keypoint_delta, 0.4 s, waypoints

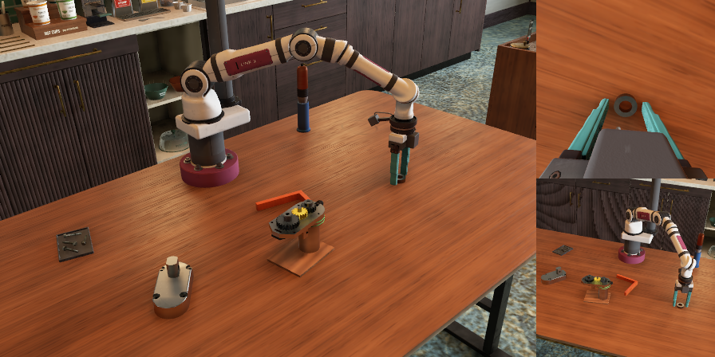R 321 721 1275, 0 100 0, -61 0 -80, 53. Camera 737, -3 49 87, 100 5 0

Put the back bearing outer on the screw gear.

R500502499500500501500500501
